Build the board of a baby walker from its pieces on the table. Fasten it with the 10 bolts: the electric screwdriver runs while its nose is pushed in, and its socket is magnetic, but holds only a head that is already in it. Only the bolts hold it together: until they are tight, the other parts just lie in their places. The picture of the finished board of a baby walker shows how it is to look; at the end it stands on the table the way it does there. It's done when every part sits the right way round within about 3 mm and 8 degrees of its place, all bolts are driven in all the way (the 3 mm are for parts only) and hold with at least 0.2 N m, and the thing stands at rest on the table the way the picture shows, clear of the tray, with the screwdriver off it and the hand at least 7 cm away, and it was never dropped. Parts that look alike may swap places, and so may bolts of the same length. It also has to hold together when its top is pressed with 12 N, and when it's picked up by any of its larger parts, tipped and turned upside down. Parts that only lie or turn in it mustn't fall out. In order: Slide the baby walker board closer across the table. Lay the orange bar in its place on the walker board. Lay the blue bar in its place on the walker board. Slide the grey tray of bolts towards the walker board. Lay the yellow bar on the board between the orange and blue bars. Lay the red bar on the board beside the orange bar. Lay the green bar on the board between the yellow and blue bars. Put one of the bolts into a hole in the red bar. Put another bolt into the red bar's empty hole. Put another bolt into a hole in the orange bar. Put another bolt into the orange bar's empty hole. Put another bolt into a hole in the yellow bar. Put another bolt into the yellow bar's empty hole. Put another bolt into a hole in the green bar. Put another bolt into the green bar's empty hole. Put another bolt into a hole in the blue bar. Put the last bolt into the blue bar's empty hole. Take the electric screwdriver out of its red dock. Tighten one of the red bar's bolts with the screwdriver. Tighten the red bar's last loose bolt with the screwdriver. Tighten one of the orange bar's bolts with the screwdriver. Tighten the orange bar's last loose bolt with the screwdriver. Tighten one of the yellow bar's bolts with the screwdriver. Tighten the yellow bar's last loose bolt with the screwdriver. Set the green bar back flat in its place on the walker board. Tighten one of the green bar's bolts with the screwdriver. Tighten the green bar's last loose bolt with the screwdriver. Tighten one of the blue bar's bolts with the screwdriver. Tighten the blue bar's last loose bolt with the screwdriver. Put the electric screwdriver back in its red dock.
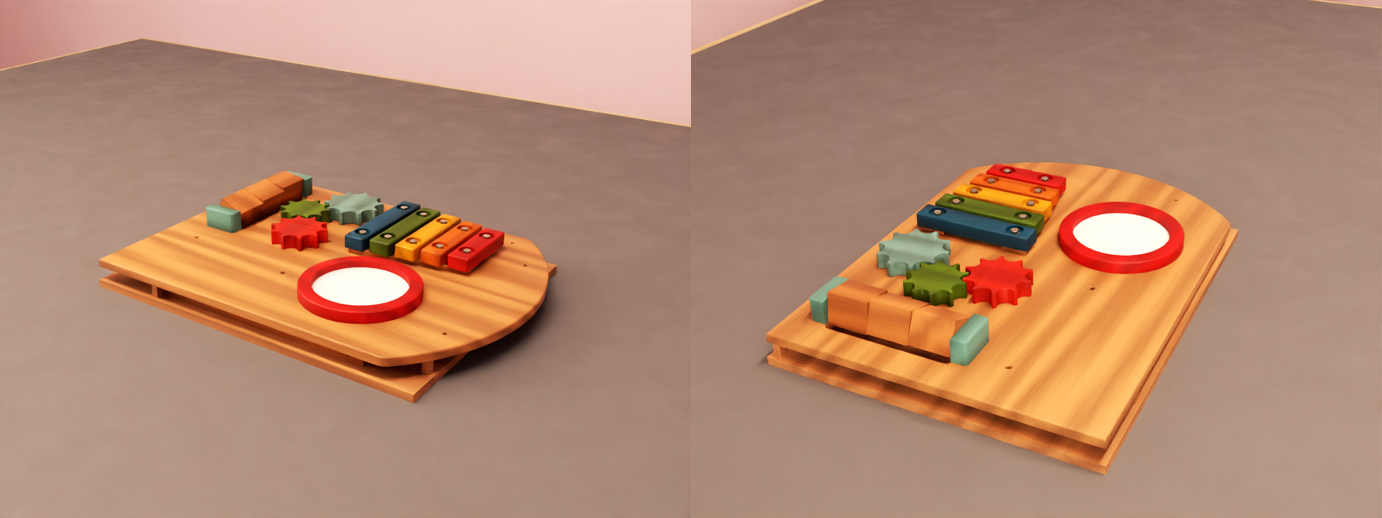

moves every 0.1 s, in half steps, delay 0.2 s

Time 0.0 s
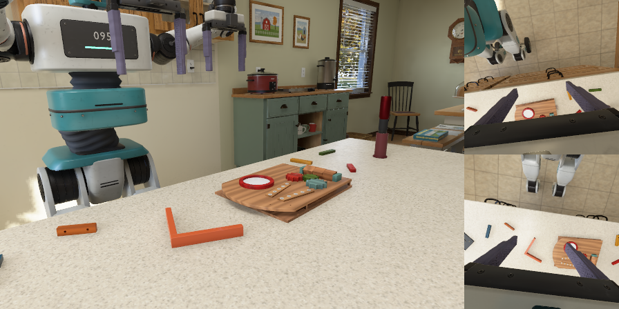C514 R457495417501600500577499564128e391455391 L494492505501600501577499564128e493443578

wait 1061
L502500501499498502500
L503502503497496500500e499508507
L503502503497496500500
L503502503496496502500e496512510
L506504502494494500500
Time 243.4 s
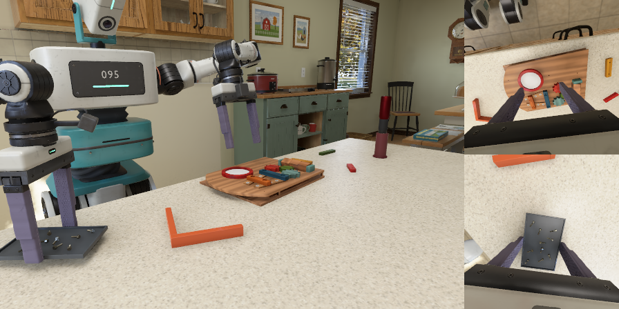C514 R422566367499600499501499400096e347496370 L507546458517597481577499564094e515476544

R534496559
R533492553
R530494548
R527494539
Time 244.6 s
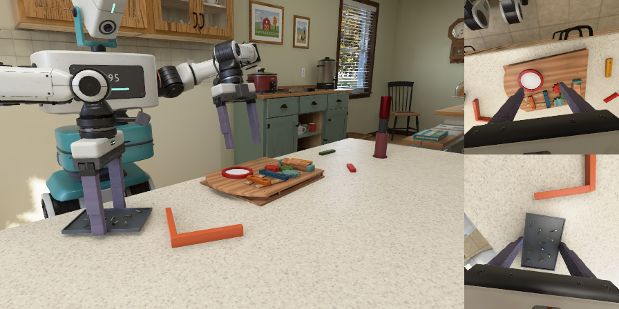C514 R435568387500600499501499400096e362497371 L507546458517597481577499564094e515478544

R499500502
R500498500
hold
hold
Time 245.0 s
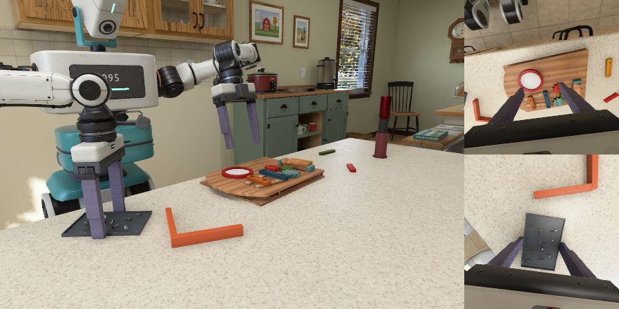C514 R435569387500600499501499400096e362497371 L507546458517597480577499564094e515478544

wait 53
R500502500500500500514
R500502500500500500512
hold
hold
hold
hold
R499498502
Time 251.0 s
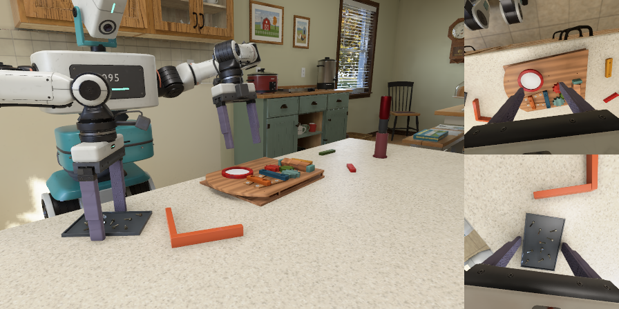C514 R435569387500600499501499400108e362497371 L507546458517597480577499564094e515478544

R499488502
R500470500
R498446499
R491430495498500499500
R471426488495502496500
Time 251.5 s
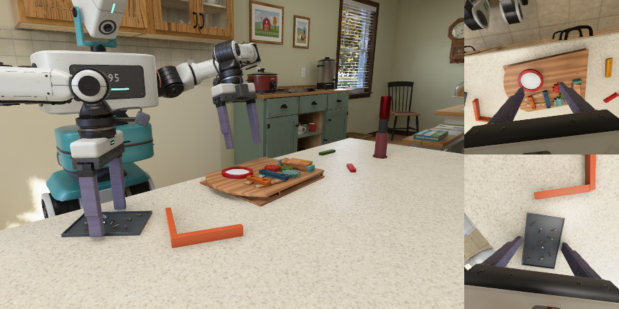C514 R435565387500600499501499400108e361495371 L507546458517597480577499564094e515478544

R449438479491504492500
R427458471486506488500
R417474464485508487500
R417480464486508488500
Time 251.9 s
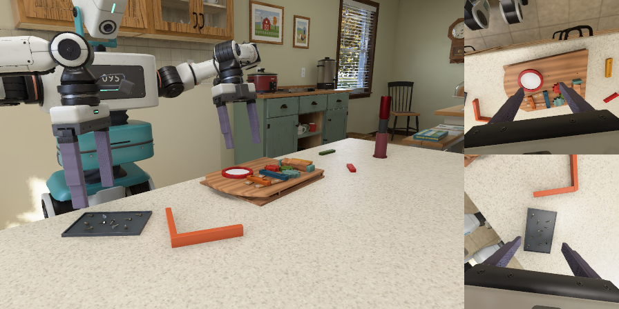C514 R424550383506600492498492400108e347490370 L507546458517597480577499564094e515478544

R426484470488506489500
R440488477489504491500
R456490483492504493500
R472494489
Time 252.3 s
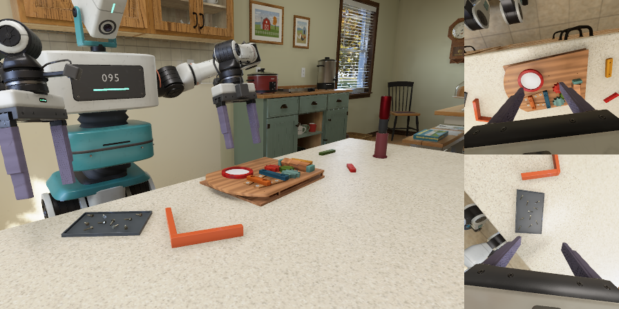C514 R409546377514598483492484402108e325491375 L507546458517597480577499564094e515478544

R484496494497502500500
hold
hold
hold
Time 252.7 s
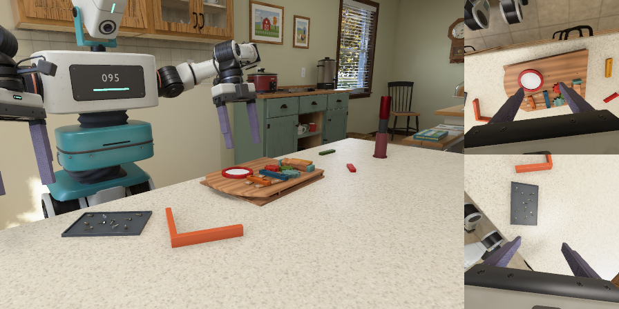C514 R404545375516596479490480402108e319492377 L507546458517597480577499564094e515478544

hold
hold
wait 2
R503500500 B500500503
R507500501500498500500 L502500507500498500500 B500500508
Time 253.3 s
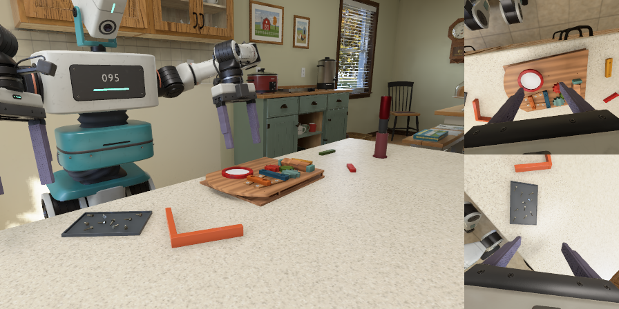C514 R404545375516597479490481402108e320492376 L507546458517597480577499564094e515478544

R514502502500496500500 L504500514500496500500 B500500515
R519500503500496500500e514490496 L507500519500496500500 B500500521
R523500504500494500500 L507500522500494500500 B500500528
R524498505500494500500 L506500524500494500500 B500500535
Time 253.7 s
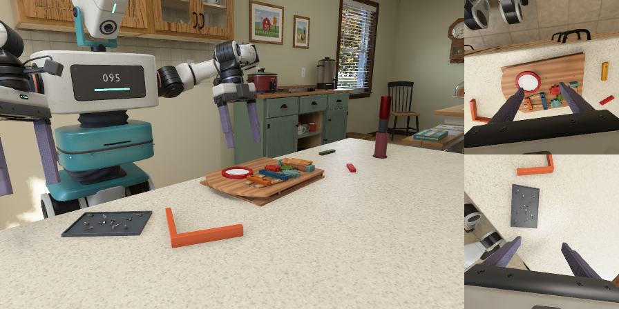C514 R412545376517597480496481402108e327491373 L509546466519597482572499569094e512479552

R524498505500494500500 L505500525500494500500 B500500541
R523500507500494500500 L505500525500494500500 B500500546
R520500507498496499500 L503500524500494500500 B500500552
R520500507498496499500 L502500523 B500500557
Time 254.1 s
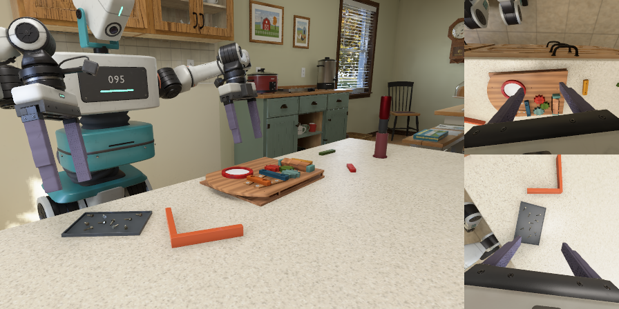C514 R431545381520597484513481403108e348490366 L512546486522596485560499580094e502483572

R519500509500494500500 L500500521502496501500 B500500562
R518500510 L498500520502494501500 B500500566
R515500510501496498500 L498500517 B500500570
R513500509501496498500 L497500516500496500500 B500500573
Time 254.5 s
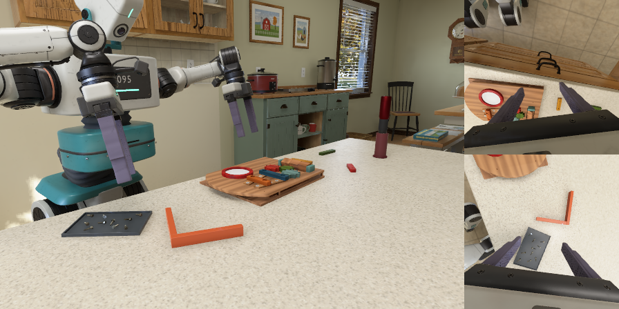C514 R456545394523597488534481408108e377489361 L511546514524597490541499591094e484486595

R512500508500496500500 L497500516 B500500576
R511500509 L497500513501496498500 B500500579
R508500509498498499500 L496500510 B500500581
R505500507 L495500509500498500500 B500500583
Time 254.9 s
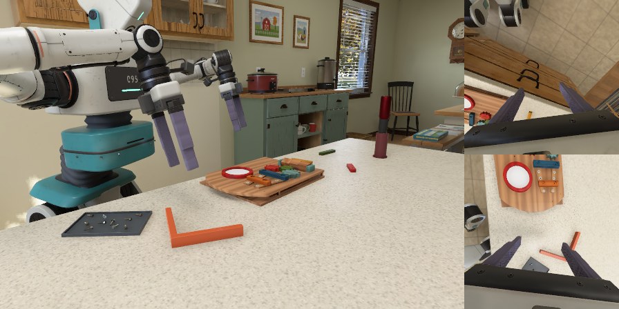C514 R480545415525597495557481420108e412489363 L502546545526597497516499599094e456488616

R503500505500498500500 L496500507 B500500583
R503498505 L498500506 B500500584
L499500502502498501500 B500500583
R500500500 B500500583
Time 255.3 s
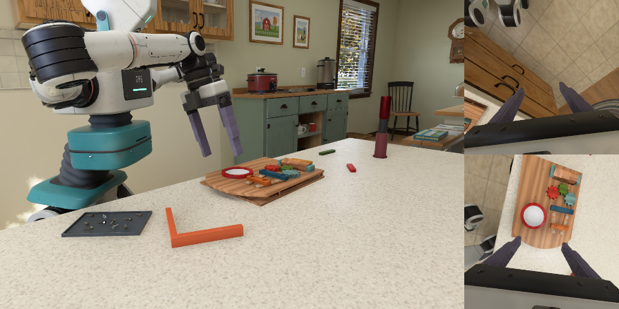C514 R498545442526597502576481438108e446489374 L485546574526597503489500599094e421490630

R500500497 L501500498500500500500 B500500581
R498500496 L501500498 B500500579
R498500493 L505500497500502500500 B500500577
R498500493501502498500 L507500495 B500500574
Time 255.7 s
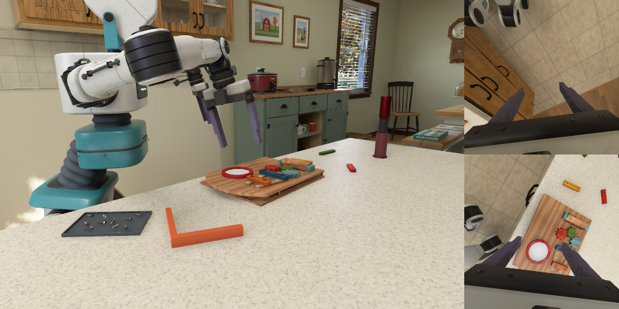C514 R507545467525597507588481456108e474489392 L466546593524597509467500594094e387489634

R499500492 L508500494502502501500 B500500571
R499500489500502500500 L511500494 B500500567
R499500486500504500500 L511500494500504500500e513484501 B500500563
R500500484500504500500 L514500493 B500500558
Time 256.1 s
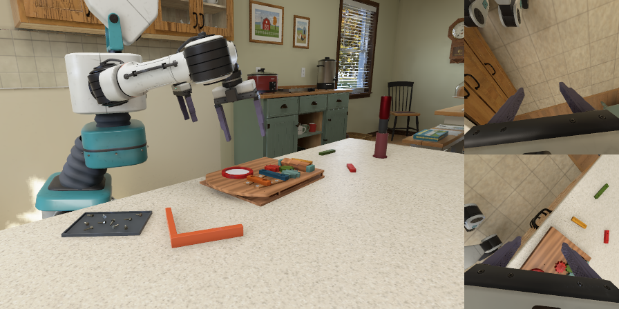C514 R510545495523596513596481478108e494489411 L441546608521597515446499584094e359487630

R499500483500504500500 L515500492500504500500 B500500552
R502502480500504500500 L518502492500504500500 B500500547
R504500480500504500500 L519500493500506500500 B500500542
R503498479500504500500 L521498494500506500500 B500500536
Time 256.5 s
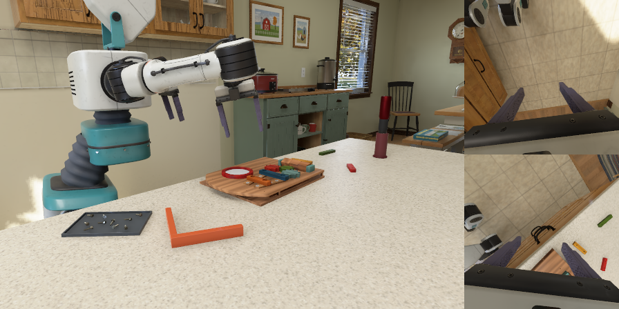C514 R509545511521596516598481490108e505489426 L426546614519597517435499576094e341484625

R503500479500506500500 L522498493500504500500 B500500529
R504500477500506500500 L525500493500506500500 B500500522
R505500476500506500500 L524500494500506500500 B500500516
R503500476500506500500 L524500494500506500500 B500500510
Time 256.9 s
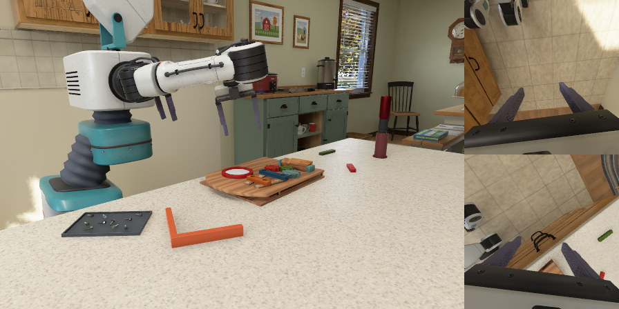C514 R508545518520596517598481495108e510490433 L420546616518597518432499573094e334482621

R503500476500506500500 L525500493500506500500e523482501
R504500477500506500500 L522500493500504500500
R505500483 L517498496501504498500
R501500490500502500500 L511498496
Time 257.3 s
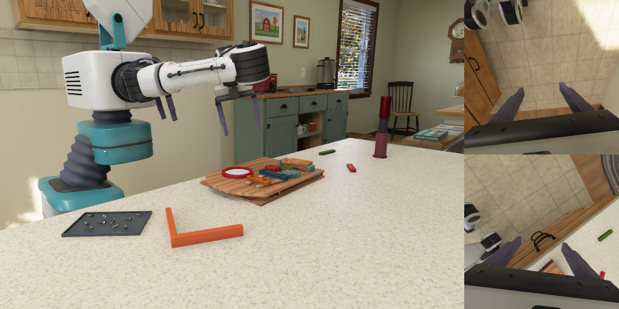C514 R509545515520596517598480493108e509491430 L422546615518597518433499574094e337478621

L504500498
hold
hold
hold
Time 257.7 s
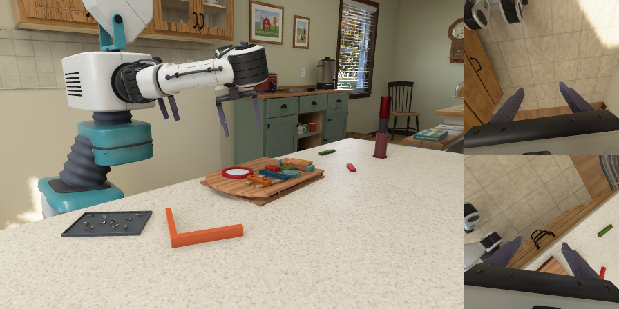C514 R509545513521596517598481492108e509491428 L424546614519596518434499575094e338478621

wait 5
B505500500
B515500499
R501502498 L504502501 B529500497
R503502497 L507502501 B541500496
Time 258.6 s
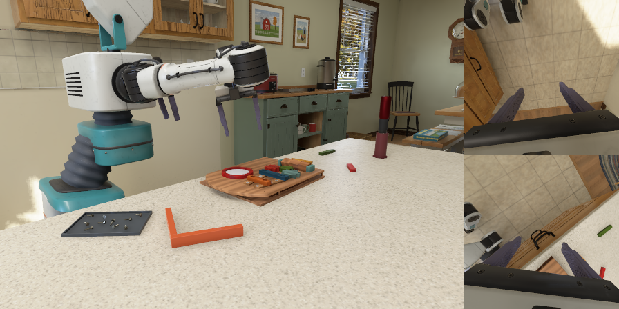C514 R511545515521596517598480492108e511491430 L426545616520596518434499575094e340478623

R503502497500502500500 L508502499500502500500 B551500495
R503500497 B557500494
R503500497 L503500500 B561499494
L503500500 B560499494
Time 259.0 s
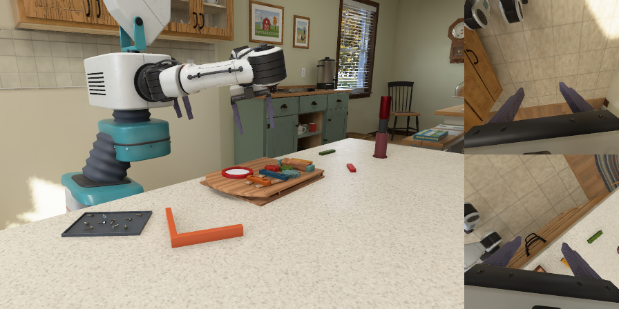C514 R530545528521596516597480489108e525492441 L448546631520596518436499577094e359478637

B557500495
R497500500 L498500499 B550500495
L497500500 B541500496
R499500502 L496498499 B529500497
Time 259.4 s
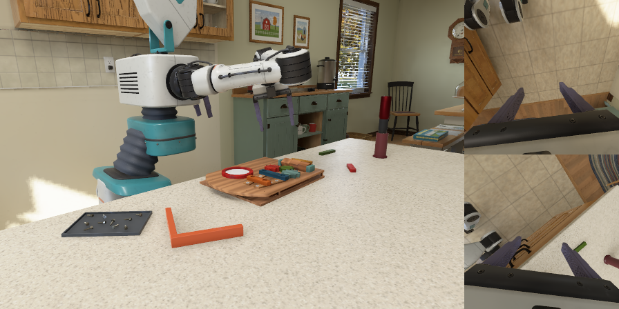C514 R547545540521596516597480488108e544492455 L467546645520596517437499578094e381478654

L494498500 B516500498
R499498502 L494498500500498500500 B505500498
R498498499 L498498499 B499500495
R501500493 L505500497500502500500 B499500488
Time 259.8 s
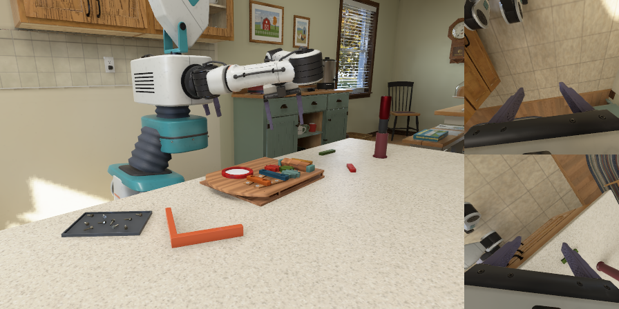C514 R554545545522596516597480487108e550492460 L474546650520596517438499578094e388478660

R502500483500502500500 L517500493500504500500 B500500480
R501500477500506500500 L524500491500506500500 B500500474
R501500474500506500500 L525500490500506500500 B500500467
R501500474500506500500 L523500489500506500500 B501500461
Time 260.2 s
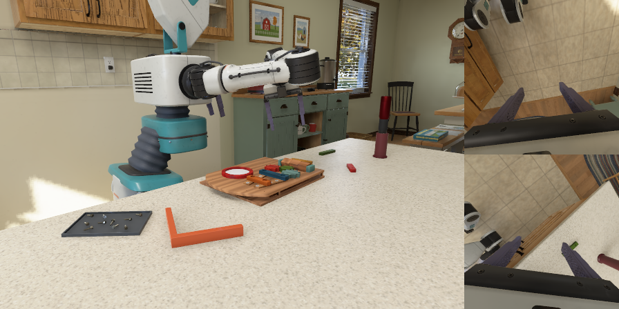C514 R554545535523596514596480480108e544492451 L482546646521597515444499583094e397477662

R500500476500506500500 L523500489500506500500 B501500455
R498500477500506500500 L521500489500506500500 B500500449
R496500478500506500500 L519498487500506500500 B500500444
R496500478499506502500 L517498486 B500500439
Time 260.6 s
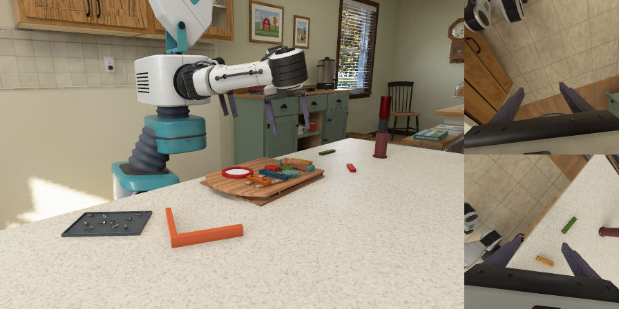C514 R553545513525596510591480463108e528493432 L502546635523597511460499592094e421475665

R496500480499504502500 L516500488501504498500 B500500434
R495500482500504500500 L515500489500506497500 B500500430
R493500483500504500500 L513500488 B500500427
R496500486500504500500 L511500488500504500500 B500500424
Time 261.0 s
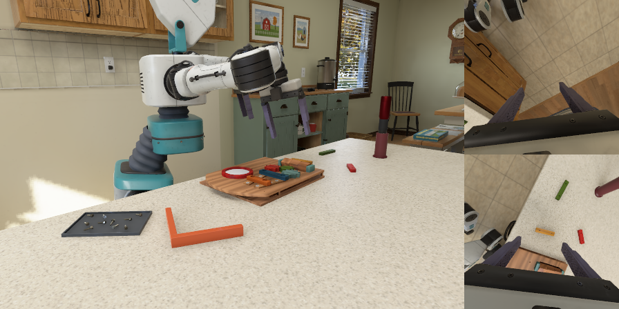C514 R545545485526596504579480442108e503494413 L524546616526596506483499598094e451474663

R496500489 L506500490 B500500421
R494500489500502500500 L505500491500502500500 B500500419
R494500492 L505500491500502500500 B500500418
R495500496500502500500 L504500493 B500500417
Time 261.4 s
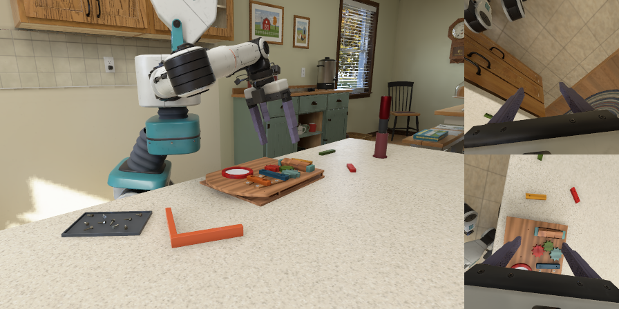C514 R526545454526596496559481422108e469495398 L545546585526597498512499599094e484473653

R497500497 B500500417
L501500498 B500500417
B500500418
R502500501 L499500502 B500500420
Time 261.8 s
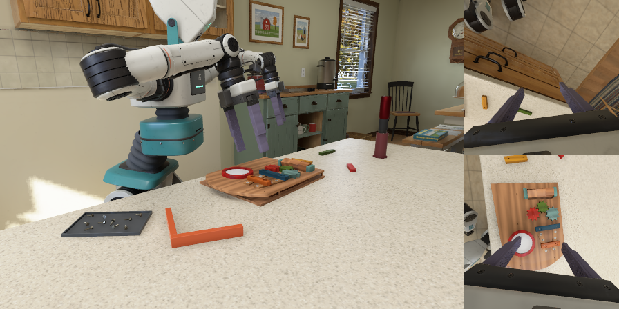C514 R502545433525596489537481409108e433495393 L555546554525597491537499593094e514473635

R503500503 L499500504 B500500422
R506500502499498502500 L499500507 B500500424
R507500504 L501500508 B500500427
R509500505500498500500 L501500511500498500500 B500500431
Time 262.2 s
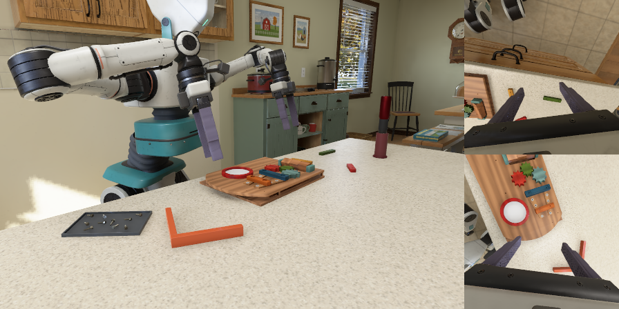C514 R481545421522596484517480404108e400495397 L557546529522597486556499583094e536473613

R512500505500498500500 L501500514500496500500 B500500436
R514500505500496500500 L502500515498496499500 B500500440
R517500505500496500500 L504500517498496499500 B500500445
R517500505500496500500 L504500520500496500500e493498517 B500500450
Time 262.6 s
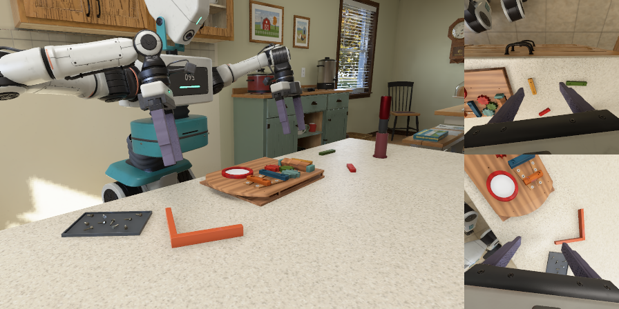C514 R458545413518596480498480402108e377495405 L554546504519596482571499570094e549474593

R519500503500496500500 L504500520500496500500 B500500456
R520500504500494500500 L506498521500494500500 B500500463
R523500504500494500500 L507500522500494500500 B500500469
R524500503500494500500 L506500524500494500500 B500500475
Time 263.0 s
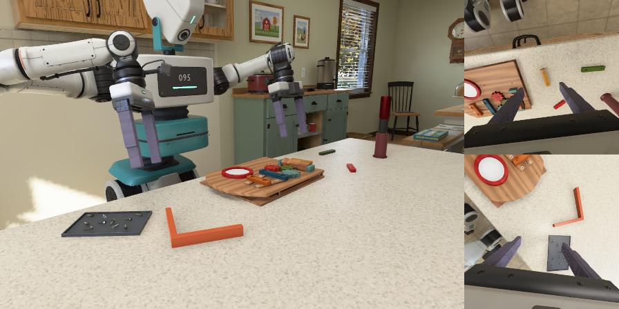C514 R448545412516596479490481402108e364494412 L551545494518596480577499564094e556474581

R524500503500494500500 L507500525500494500500 B500500482
R526500504500494500500 L509500524500494500500 B500500489
R526500504500494500500e522488490 L510500525500494500500
R523500504500494500500 L509500524500494500500
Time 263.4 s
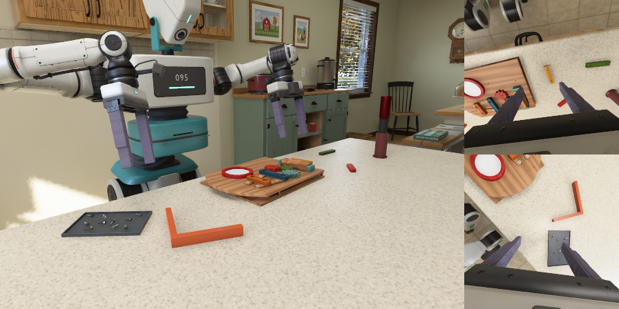C514 R447545411516596479489481403108e362493414 L550546493518596480577499563094e558477579

R519500503 L505500518
R511500502500498500500 L501502511502498501500
L502500504
R501500498 L502500501
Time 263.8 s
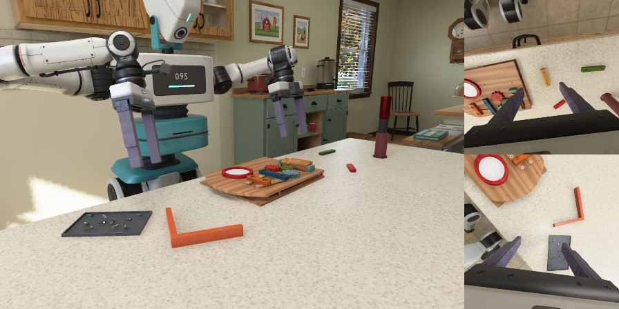C514 R450545412516596479492481402108e366491412 L551546497518596481576499565094e558478583

hold
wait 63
L500500500500500500487
R504498501504502495500 L504506498505496504500
R510496504511504491503 L508512497508492509460
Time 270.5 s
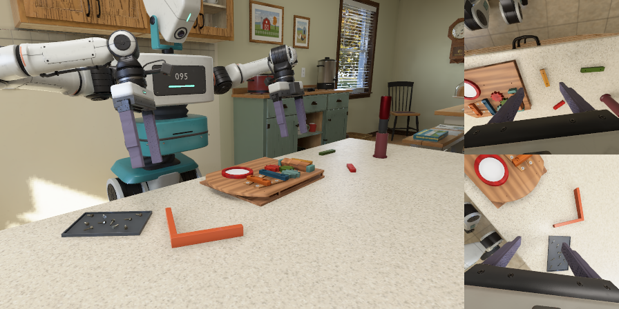C514 R450545412517596479492481402108e366491412 L551546497518597481576499565094e558478583

R525494508524510481500 L517528493515484519460
R538490514538516472495 L525546493523476525460
R546486517549518466500 L522552493521478521460
R551482518557520462495 L513550498514486512500
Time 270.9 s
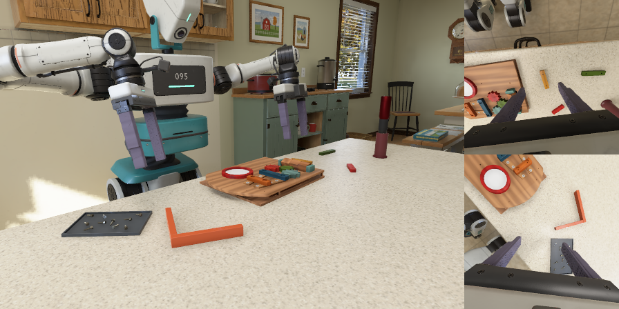C514 R455544414529596495483500401111e362493413 L555552496506600494567500574055e560477574

R552476516560520462500 L506538502506492505500
R553474515560520465495 L502524501
R553474515563518467500 L500512500
R552474514565514469500
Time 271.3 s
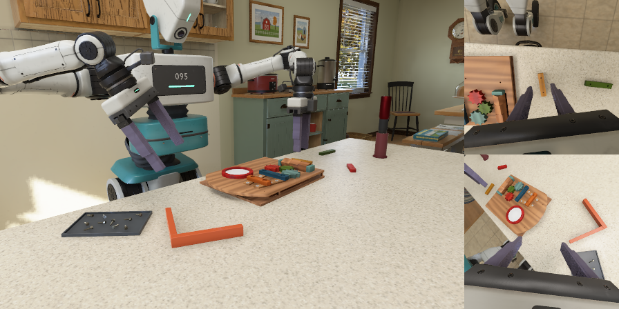C514 R465540417552582524475542412103e357498416 L557560496500600501562499579037e561480569

R552472514566512470500
R551468515566508473496e522526490
R548468512566506476500
R543470511562504477500
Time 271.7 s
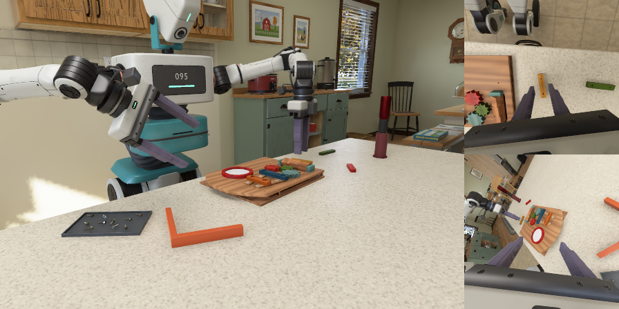C514 R478533420572544554484586452094e360504414 L557561495501600500562499579037e561480569

R535476509553502482500
R529482507542500486500
R520488504529498488500
R513492503519498493503
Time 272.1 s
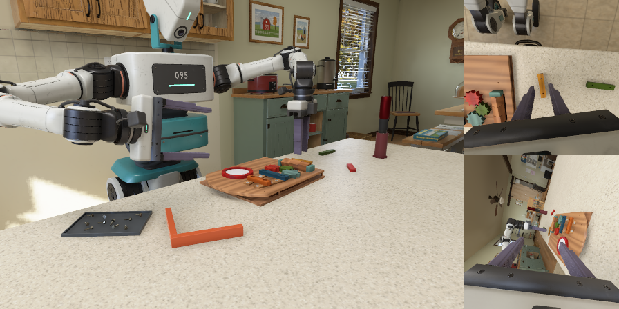C514 R485529422577512563495599487094e367512412 L557561496501600501562499579037e561479569

hold
hold
R500500500
R500500500500500500495
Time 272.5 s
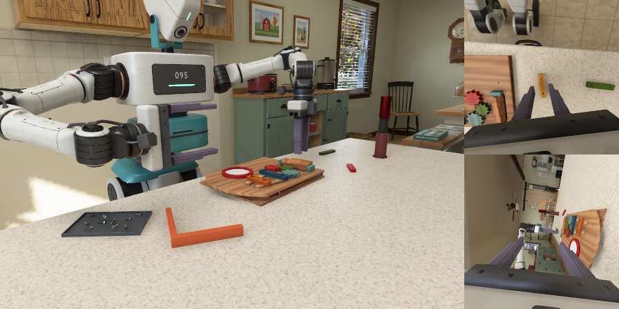C514 R488527423576501565499600499097e369514412 L557561496501600500562499579037e561479569

hold
hold
hold
hold
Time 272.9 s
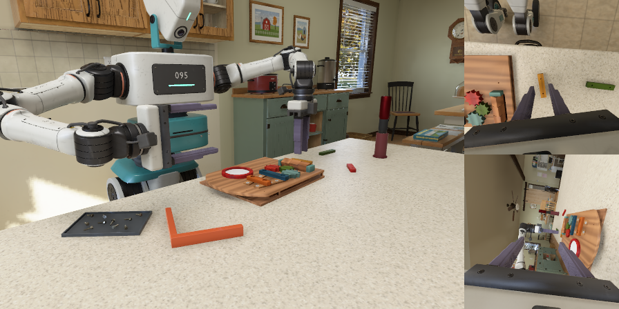C514 R488527423576501565499600499092e369514412 L557561496501600500562499579037e561479569

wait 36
L500502500500500500497
L500508500500500500507
L502518501500502500490
L502528501
L503536500500500500496
L501532498
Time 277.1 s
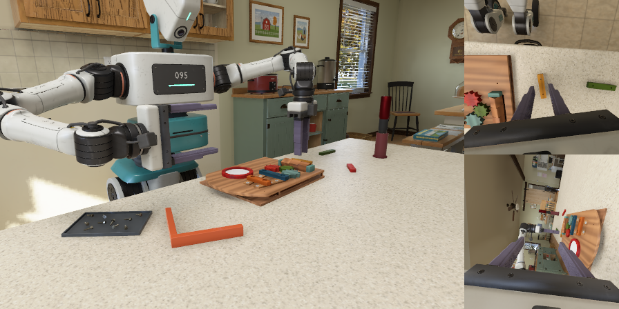C514 R488527423576501565499600499092e369514412 L557563496501600501563499578034e562481569

L501522498
L500510500
hold
hold
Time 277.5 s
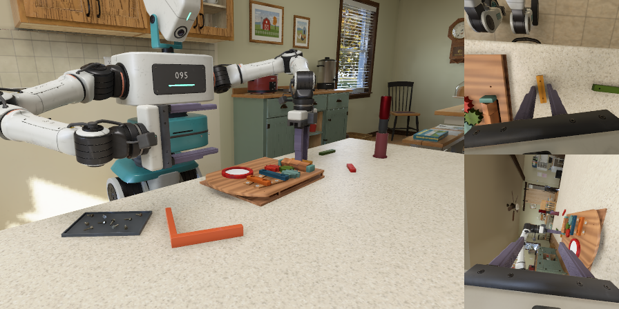C514 R488527423576501565499600499092e369514412 L557569496501600501562499578030e562483568

L500500500500500500470
hold
hold
hold
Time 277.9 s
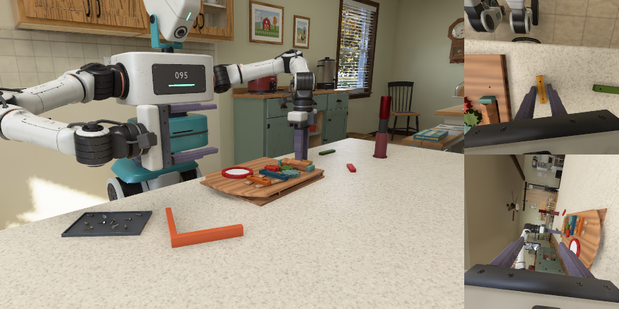C514 R488527423576501565499600499092e369514412 L557570496501600501562499578017e562483568

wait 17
L498494499
L500482497
L500460497
L500434497e492472503
